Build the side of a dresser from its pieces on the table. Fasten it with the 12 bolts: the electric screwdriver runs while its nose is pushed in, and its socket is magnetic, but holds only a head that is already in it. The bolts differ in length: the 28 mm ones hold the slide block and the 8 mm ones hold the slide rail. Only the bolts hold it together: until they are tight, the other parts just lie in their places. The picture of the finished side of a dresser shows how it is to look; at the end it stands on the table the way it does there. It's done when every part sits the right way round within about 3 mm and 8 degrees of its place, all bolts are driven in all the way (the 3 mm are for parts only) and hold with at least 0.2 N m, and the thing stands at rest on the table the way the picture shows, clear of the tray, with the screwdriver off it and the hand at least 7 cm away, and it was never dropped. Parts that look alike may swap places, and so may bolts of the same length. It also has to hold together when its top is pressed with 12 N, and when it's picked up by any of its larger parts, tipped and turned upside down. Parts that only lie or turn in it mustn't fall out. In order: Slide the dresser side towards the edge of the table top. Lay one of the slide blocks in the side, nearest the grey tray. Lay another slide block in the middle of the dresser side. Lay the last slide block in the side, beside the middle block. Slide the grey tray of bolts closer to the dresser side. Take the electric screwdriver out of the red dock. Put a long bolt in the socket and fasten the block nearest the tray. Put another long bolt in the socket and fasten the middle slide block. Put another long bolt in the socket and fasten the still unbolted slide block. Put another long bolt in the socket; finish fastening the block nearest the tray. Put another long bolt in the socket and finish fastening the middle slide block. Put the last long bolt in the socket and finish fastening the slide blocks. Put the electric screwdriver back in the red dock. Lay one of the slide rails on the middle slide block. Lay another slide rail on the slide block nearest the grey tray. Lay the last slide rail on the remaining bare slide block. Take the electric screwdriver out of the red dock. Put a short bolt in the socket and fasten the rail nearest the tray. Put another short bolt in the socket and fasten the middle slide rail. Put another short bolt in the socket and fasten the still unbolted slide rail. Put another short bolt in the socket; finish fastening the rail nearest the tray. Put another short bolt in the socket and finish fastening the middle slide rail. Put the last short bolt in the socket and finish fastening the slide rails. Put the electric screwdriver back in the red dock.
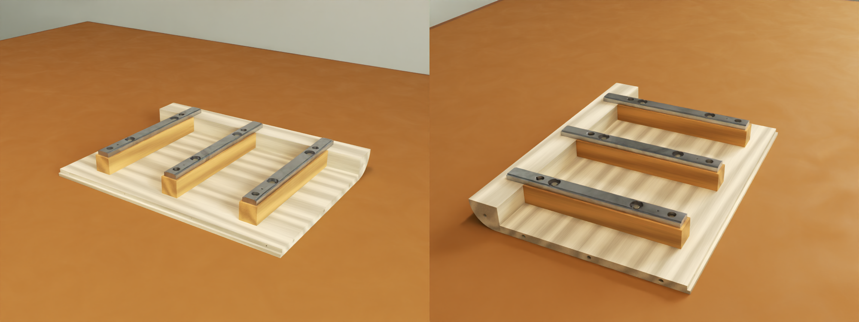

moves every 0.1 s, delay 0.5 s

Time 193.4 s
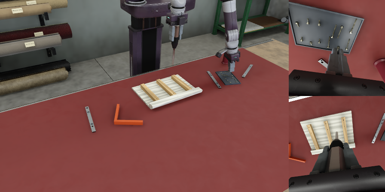C535 R541623551500600500588500547033e517510586 L635684583520598504483500599002e606567612

R501500502501500498500 L495498499498499502500
R507504504502500493500 L483495495495498506500
R513508505503500487500 L471492490492497511500
R517509505504500483500 L462489487489495516500
R519509505505500480500 L458488485487494518500e498488505
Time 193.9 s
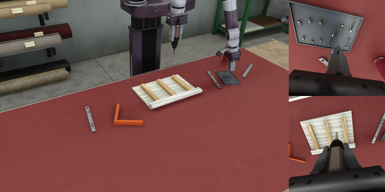C535 R542623551500600500588500547033e517510586 L636683583520598504483499599002e606567611

R520510506506500478500e493517486 L455487482487494520500
R521511508506500478500 L451487482487494522500
R519509506505500479500 L452485480486494523500
R517508506504500482500 L453486482486494523500
R512504504503500486500 L456485484488495521500
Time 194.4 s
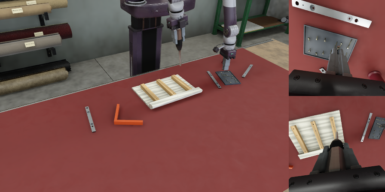C535 R549628553524597506585476546033e515514583 L620680577499599489475510596002e605560611

R507502503502500490500 L461486487489496519500
L470489490492497515500
L479492493495498510500
L489495497497499506500
hold
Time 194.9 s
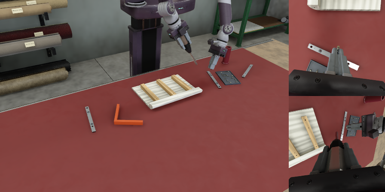C535 R559633556555582514572445543033e513524575 L595673568465587467459518589002e599562619

R500498501500500499500
hold
hold
hold
hold
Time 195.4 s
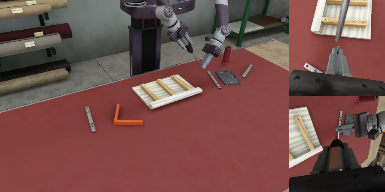C535 R560634556558580515569442542033e513525574 L585670564452578458453518586002e598565620

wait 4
R499499502
R500501504
R500503506
R501504506
R502504505
R502502503
R500500501
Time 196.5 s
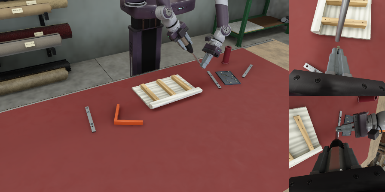C535 R560634556559579515569441542033e513525574 L585670564452578458453518587002e598565620

hold
R499498501
hold
hold
hold
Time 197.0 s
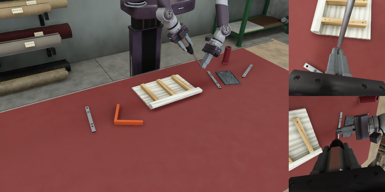C535 R561637558559579515569441542033e514527574 L585670564452578458453518587002e598565620

hold
R500499501
R501500501
hold
R500499501502503501500
R500499501507509502500
R500499502510514503500
R500500502511515503500
R500500501511515503500
